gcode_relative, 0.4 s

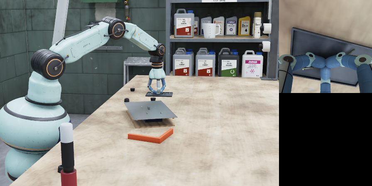R 380 523 765, 1 0 -100, 98 -22 1, 1, tips 0 -8 131, 7 4 131, -7 4 132. Base. Camera 687 -1643 1244, -18 96 -21, 98 18 -1

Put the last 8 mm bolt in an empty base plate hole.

G91 G1 X0.1 Y-0.2 Z17.0 A0.0 B0.0 C0.0 S0.1
